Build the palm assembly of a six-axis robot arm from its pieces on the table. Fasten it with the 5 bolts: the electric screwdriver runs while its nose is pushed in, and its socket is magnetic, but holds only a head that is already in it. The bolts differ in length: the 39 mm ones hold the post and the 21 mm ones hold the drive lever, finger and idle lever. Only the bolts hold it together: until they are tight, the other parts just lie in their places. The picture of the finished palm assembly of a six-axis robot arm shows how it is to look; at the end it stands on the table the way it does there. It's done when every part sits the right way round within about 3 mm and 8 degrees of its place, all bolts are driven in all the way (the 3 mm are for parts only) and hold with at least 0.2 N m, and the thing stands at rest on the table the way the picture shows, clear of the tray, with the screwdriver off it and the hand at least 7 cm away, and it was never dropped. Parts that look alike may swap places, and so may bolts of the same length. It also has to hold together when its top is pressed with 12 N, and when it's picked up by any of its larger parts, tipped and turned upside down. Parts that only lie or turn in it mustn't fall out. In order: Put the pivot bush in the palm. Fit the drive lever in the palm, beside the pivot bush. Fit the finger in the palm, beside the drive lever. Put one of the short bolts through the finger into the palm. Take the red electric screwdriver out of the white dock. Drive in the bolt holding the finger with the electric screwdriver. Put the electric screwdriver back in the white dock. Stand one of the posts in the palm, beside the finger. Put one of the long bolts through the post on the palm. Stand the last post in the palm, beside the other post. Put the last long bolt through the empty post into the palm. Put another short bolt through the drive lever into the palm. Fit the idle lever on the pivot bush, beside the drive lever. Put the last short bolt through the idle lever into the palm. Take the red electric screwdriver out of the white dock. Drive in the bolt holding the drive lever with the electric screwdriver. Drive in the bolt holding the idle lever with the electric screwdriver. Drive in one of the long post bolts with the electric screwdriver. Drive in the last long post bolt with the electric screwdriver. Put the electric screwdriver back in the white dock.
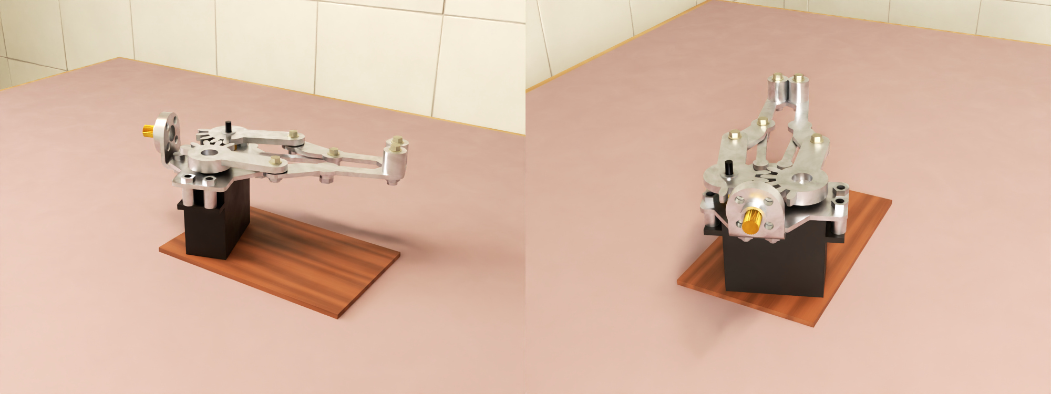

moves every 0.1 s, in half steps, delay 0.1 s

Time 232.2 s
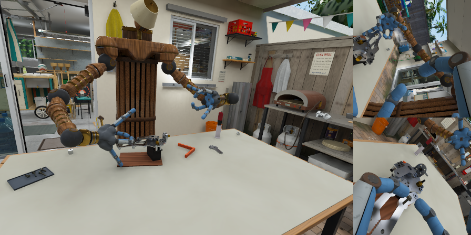C516 R444588468571522567568501427021t500480663i646500658m500521663r346500650e333549502 L528542515404507472509415449040t500530663i646500658m500471663r356500659e574561635

Rr504500504
hold
hold
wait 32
R498494490
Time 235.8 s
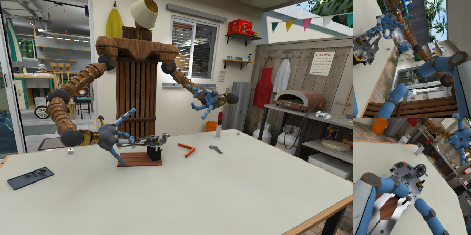C516 R445588468571522567568501427021t500480663i646500658m500521663r354500658e333549502 L528542515404507472509415449040t500530663i646500658m500471663r356500659e574561635

R495490472
R493474456e532472473
R491454449
R492428461
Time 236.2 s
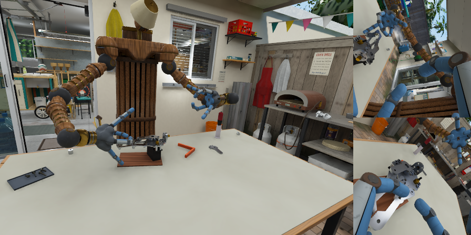C516 R444586462571522567568501427021t500480663i646500658m500521663r354500658e336546499 L528542515404507472509415449040t500530663i646500658m500471663r356500659e574561635

R497408486t500499500m500501500
R499406502491498498500t500495500m500505500e483478496
R503422512479496497500
R507450519464492497500
